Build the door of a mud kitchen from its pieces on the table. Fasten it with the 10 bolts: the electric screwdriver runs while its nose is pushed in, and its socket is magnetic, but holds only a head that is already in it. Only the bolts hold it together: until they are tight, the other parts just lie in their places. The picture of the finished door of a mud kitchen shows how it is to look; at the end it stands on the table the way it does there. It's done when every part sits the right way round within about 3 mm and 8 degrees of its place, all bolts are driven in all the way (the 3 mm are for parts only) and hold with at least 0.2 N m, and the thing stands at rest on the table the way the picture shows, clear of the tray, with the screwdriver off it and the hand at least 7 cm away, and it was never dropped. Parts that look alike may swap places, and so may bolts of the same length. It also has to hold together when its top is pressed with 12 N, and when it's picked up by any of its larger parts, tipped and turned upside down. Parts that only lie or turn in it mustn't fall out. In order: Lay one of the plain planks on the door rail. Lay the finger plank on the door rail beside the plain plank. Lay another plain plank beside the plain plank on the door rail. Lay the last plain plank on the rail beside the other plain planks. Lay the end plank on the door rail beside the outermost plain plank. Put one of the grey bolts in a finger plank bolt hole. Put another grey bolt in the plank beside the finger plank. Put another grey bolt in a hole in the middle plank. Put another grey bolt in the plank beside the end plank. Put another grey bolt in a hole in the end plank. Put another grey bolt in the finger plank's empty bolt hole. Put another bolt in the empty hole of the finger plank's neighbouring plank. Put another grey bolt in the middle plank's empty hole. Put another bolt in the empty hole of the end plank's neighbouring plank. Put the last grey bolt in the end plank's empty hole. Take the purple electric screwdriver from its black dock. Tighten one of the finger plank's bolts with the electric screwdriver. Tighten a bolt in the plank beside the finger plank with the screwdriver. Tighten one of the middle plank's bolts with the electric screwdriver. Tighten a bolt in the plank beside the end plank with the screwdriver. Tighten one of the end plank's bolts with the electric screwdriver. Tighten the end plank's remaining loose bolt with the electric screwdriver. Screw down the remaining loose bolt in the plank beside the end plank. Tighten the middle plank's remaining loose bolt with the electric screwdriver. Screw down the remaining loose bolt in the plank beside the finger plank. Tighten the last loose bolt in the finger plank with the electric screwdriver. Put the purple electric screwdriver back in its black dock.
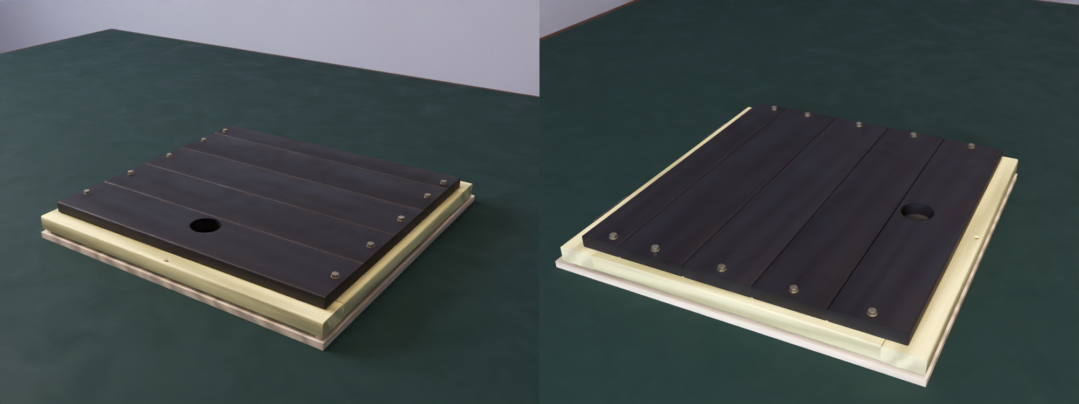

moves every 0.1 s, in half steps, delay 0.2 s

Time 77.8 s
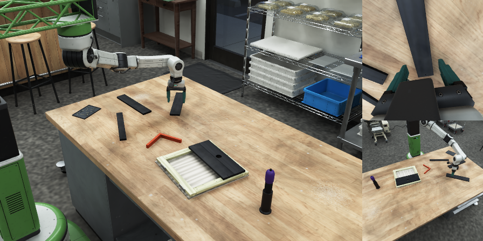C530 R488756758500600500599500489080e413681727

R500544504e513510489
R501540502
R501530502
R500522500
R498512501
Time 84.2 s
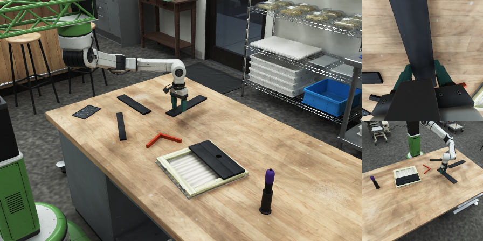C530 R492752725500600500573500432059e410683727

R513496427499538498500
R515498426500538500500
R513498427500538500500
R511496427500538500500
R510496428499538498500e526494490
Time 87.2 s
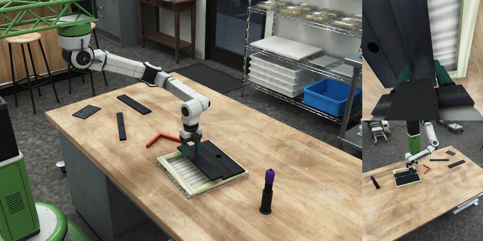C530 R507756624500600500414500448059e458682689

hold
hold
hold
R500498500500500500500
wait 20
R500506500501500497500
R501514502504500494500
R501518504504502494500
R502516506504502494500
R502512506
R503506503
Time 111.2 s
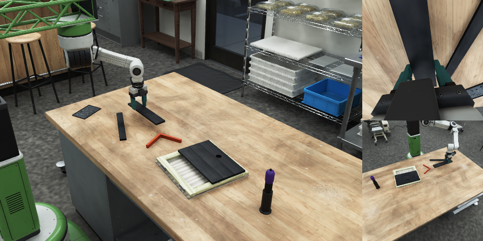C530 R436754735500600501420500440059e359664734

R549492401498502501500
R551496402498504501500e570518506
R550498405
R545500404499504498500
R543500403499504498500
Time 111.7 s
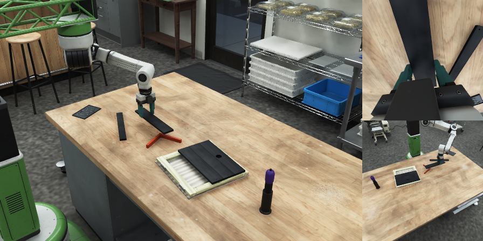C530 R451752707499600501419500442059e378669736

R544500405
R546502404498502501500
R547500402498504501500e594528478
R547502402
R549504401499504498500
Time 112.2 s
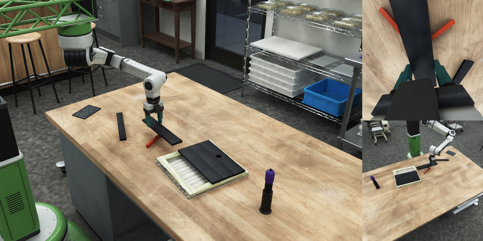C530 R463753681499600500417500444059e400678732

R547506402
R545506402499502498500
R547506402499504498500e590522443
R547506402
R547506402
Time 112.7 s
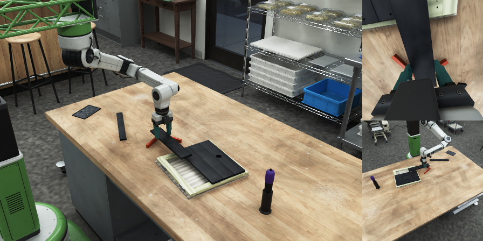C530 R475755655500600500416500446059e424686720

R546504400497502499500
R545502402499504498500
R542502407e572504424
R540500417499502498500
R534500432
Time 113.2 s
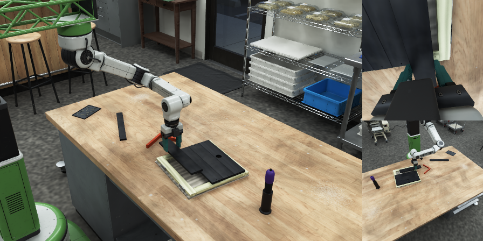C530 R486756632500600501415500448059e441690704

R526500450497502499500
R518500468
R510498481
R504500492500500500500
hold
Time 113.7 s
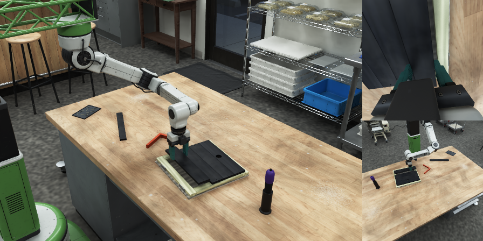C530 R493756618500600500414500449059e452690690

hold
hold
hold
hold
hold
R500498500
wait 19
R503508501503500497500
R505516502505500492500
R505518502505500492500
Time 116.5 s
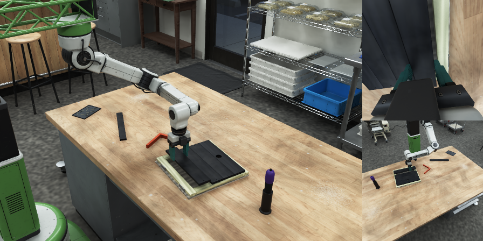C530 R494757617500600500414500449059e453690689

R503514503504500492500
R505510502
R505506502
R503502503
hold
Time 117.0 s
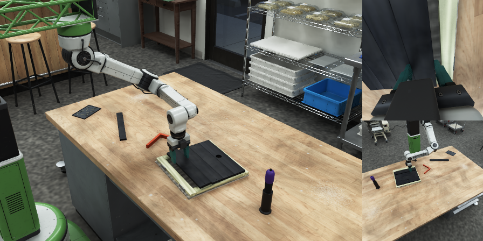C530 R495761618506600504414507449059e453691688

hold
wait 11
R503500501502498499514
R503500501502498499509
hold
R501498502
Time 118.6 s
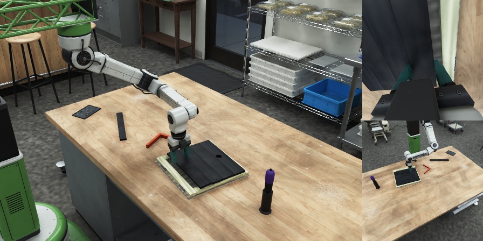C530 R495761618505600504414507449059e453691688

hold
R500498500500500500500
hold
R504494492
R508486482499500503460
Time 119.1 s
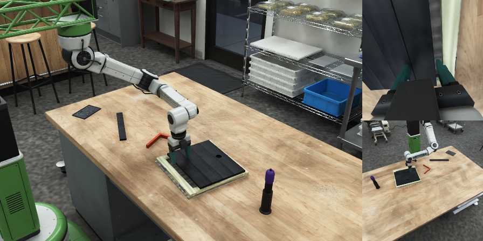C530 R495761618506600504414507449068e453691688

R519486465e525488469
R529494451497500503500
R533498441496500506500
R532498441496502506500
R527498447497502503500
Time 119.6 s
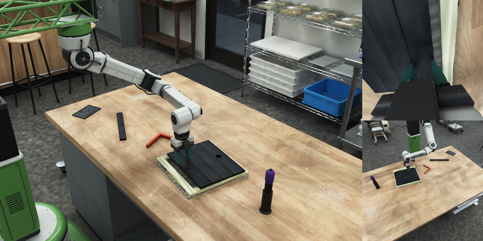C530 R500759610503600503414504449036e459689678

R524500455497500503500
R518504468
R510508481
R505510492
R503510497
